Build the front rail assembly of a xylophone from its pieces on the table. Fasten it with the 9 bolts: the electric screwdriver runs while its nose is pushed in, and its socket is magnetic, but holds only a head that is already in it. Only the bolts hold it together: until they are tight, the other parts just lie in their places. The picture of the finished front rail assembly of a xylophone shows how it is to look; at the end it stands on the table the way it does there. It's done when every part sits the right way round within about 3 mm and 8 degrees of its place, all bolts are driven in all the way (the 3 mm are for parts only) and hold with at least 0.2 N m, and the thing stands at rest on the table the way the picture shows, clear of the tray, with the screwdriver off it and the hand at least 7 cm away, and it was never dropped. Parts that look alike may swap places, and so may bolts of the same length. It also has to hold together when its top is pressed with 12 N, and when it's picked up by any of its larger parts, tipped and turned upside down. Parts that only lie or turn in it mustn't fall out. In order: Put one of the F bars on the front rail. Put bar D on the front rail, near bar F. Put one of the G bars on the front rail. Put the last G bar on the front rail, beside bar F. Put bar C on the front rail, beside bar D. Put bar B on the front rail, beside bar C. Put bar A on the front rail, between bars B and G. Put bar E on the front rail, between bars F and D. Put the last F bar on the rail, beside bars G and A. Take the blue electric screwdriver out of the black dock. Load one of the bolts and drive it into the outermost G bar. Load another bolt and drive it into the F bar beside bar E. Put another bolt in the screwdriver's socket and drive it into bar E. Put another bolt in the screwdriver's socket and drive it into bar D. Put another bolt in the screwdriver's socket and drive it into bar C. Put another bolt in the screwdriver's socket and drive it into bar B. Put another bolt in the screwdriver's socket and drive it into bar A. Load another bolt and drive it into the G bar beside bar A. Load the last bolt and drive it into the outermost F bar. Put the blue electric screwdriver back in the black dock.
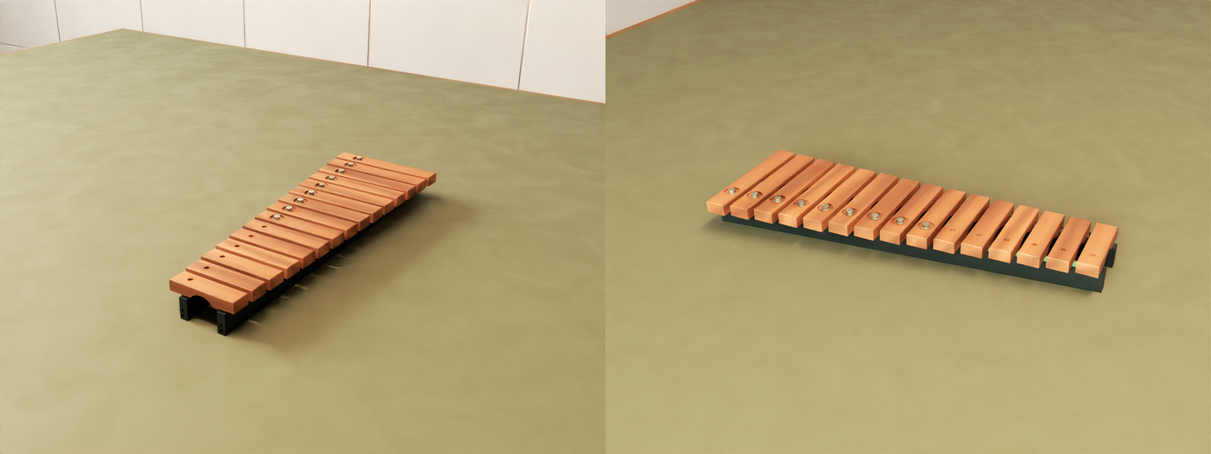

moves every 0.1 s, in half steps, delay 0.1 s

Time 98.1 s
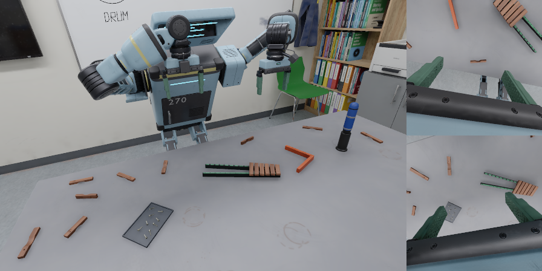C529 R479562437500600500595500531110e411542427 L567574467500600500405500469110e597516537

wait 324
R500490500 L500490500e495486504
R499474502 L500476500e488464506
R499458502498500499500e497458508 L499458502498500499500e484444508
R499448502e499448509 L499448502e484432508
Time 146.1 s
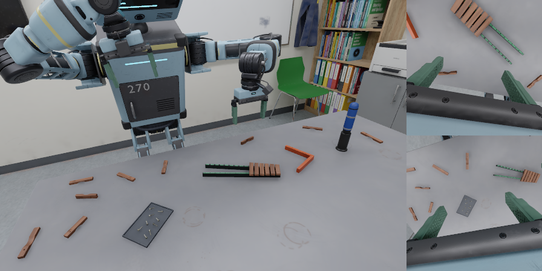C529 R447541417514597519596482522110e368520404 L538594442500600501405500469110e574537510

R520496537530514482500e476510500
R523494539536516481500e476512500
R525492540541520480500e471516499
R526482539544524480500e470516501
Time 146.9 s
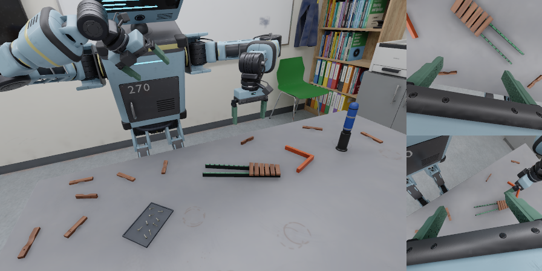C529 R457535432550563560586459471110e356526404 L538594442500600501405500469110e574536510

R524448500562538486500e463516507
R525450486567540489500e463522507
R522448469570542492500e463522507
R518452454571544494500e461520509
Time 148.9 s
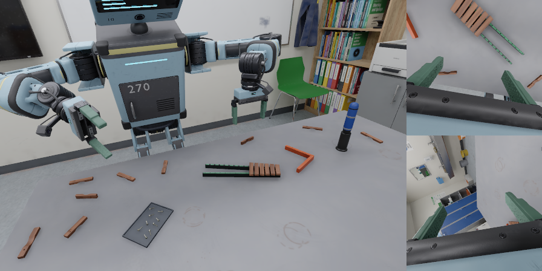C529 R428573367567550445473586544110e317542422 L538593442500600501405500469110e574535510

R404610541557540524500
R408596552552536523500
R411584559548534525500
R416572565546530526500
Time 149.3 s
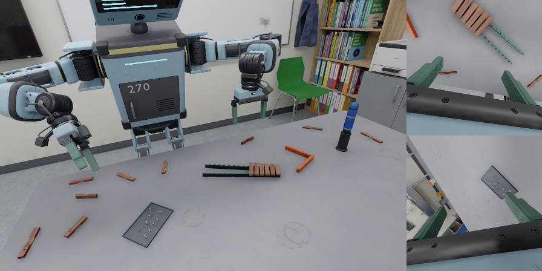C529 R407595377540580456480555581110e311543427 L538593442500600501405500469110e574535510

R422562567542528523500
R430550566538524523500
R437538563534520522500
R444530561530518519500
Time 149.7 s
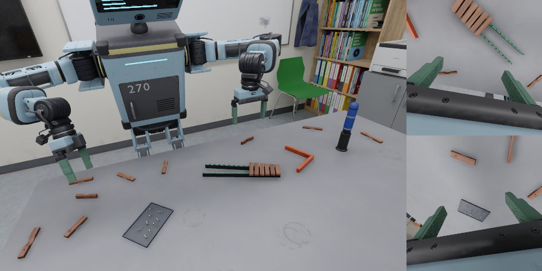C529 R390608392518596477491525596110e308544431 L538593442500600501405500469110e574535510

R451524554525516516500
R459516547522512514500
R469510539518510513500
R476508530515508511500
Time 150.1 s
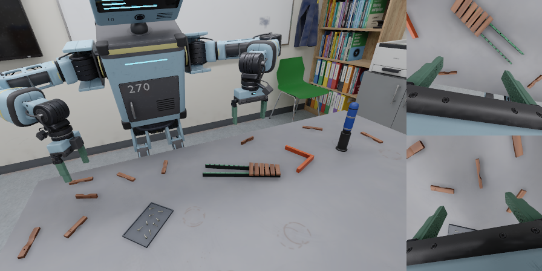C529 R380612403505600494500506600110e306544434 L538593442500600501405500469110e574535510

R483506520510504507500
R489502512505502504500
R495500506
hold
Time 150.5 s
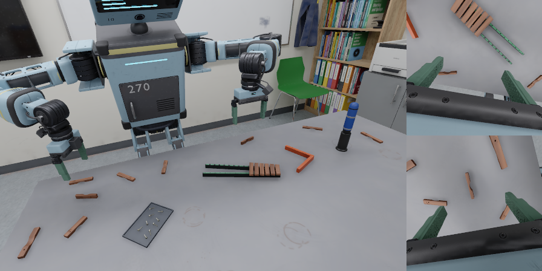C529 R376613407500600500503500600110e305544434 L538593442500600501405500469110e574535510

hold
hold
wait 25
R500502500
R500510500
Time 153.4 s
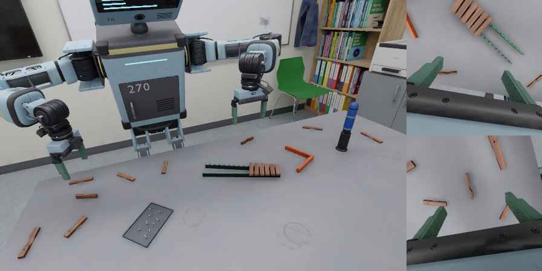C529 R376613407500600500503500600110e305545434 L538593442500600501405500469110e574535510

R500518500502500501460
R500532500502500501460
R501546498500500500460
R500560500500500500460
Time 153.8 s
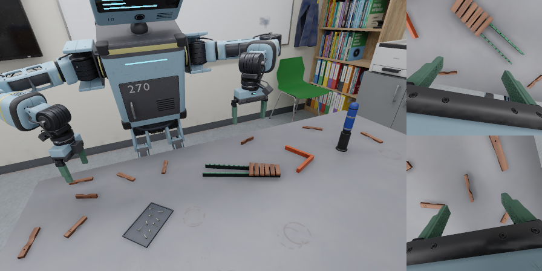C529 R376620407499600501503499600082e307547433 L538593442500600501405500469110e574535510

R500566500500500500460
R500558500500500500469
R500544500
R500526500
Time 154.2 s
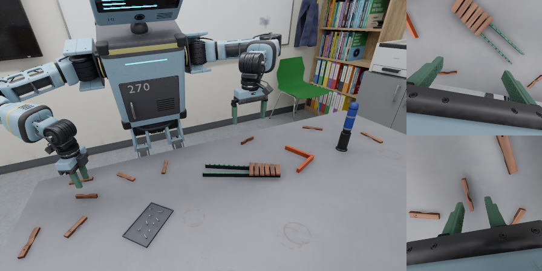C529 R376633407499600501503499600036e309551431 L538593442500600501405500469110e574535510

R500516500
hold
hold
hold
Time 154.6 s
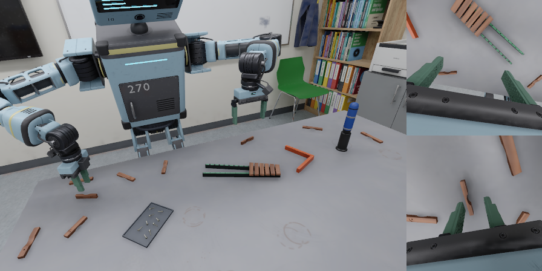C529 R376635407499600501503499600036e309552431 L538593442500600501405500469110e574535510

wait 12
R501502498
R500508493500502500500
R499518487e507500490
R501528481
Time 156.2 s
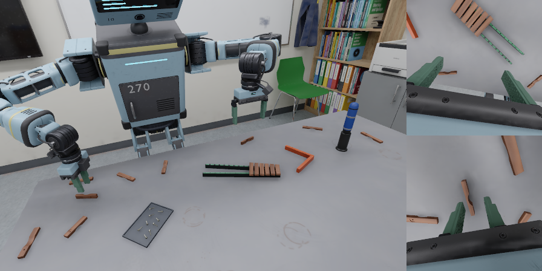C529 R376637406499600501504499600036e310552430 L538593442500600501405500469110e574535510

R502534480498500499500
R502534487
R501530496
R501520498
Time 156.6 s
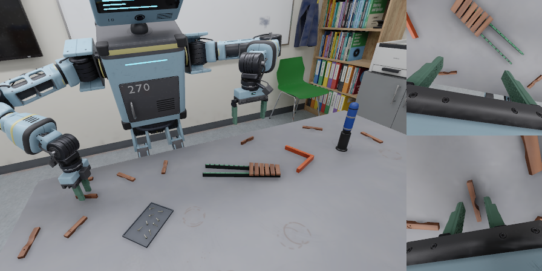C529 R377644403500600500504500600036e312555428 L538593442500600501405500469110e574535510

R500510500
R500504500
hold
hold
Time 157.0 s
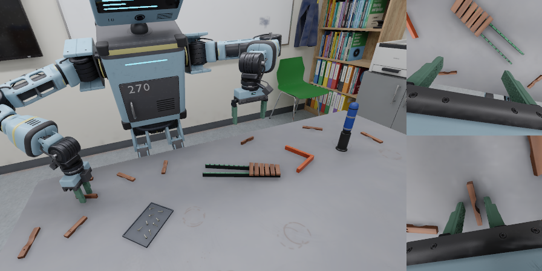C529 R377645403500600500504500600036e313556428 L538593442500600501405500469110e574535510

R500500500500502500464
hold
R500500500500500500500
hold
hold
